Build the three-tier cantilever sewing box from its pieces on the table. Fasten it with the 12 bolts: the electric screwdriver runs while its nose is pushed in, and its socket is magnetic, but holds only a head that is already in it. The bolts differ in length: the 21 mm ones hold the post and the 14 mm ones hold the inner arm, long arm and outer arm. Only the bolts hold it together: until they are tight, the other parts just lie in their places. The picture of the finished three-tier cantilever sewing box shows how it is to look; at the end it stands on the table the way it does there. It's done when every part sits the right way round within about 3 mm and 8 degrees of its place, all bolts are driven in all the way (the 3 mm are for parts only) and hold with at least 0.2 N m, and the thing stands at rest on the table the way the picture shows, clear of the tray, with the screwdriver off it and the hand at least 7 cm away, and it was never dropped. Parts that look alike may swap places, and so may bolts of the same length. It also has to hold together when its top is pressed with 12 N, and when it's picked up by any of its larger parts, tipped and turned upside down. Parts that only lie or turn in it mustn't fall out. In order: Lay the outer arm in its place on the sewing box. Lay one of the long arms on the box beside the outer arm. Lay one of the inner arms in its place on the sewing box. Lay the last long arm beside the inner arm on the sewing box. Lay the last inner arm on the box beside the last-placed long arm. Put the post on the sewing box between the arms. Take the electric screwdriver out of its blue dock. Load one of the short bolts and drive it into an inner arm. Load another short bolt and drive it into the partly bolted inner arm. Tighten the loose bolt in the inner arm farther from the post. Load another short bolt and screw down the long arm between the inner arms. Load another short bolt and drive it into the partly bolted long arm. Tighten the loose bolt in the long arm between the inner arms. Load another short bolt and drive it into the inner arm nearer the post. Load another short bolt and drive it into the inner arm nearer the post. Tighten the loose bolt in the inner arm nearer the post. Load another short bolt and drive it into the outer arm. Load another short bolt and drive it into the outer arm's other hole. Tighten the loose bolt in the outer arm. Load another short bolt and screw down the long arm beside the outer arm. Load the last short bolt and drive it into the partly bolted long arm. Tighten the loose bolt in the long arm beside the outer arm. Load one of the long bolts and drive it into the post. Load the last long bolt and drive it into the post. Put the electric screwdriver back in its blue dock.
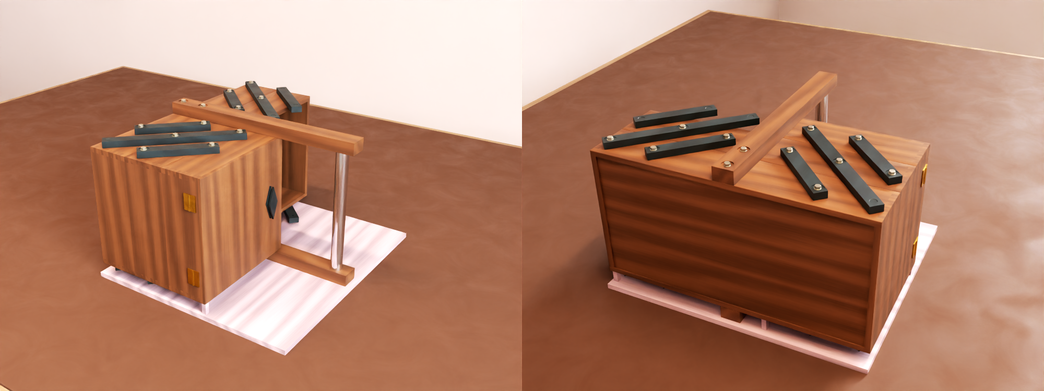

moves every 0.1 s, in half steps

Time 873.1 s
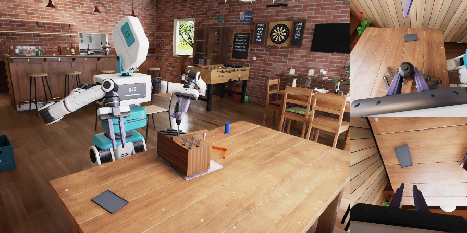C517 R444609480523589460587499548030e361581504 L499598559466582455418497557034e543576657

Le496542482
hold
hold
hold
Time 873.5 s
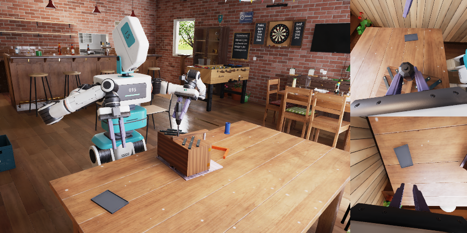C517 R445609480523589460587499548030e361581504 L499598559465582455418497558034e543581654

hold
L502510498
hold
hold
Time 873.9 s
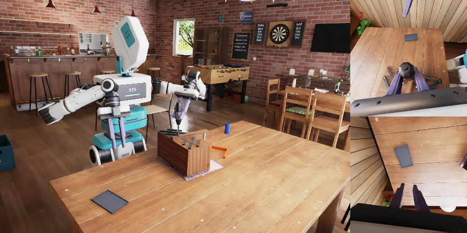C517 R444609480523589460587499548030e361581504 L499599559465582455418497558034e543581654

hold
L500510498
hold
hold
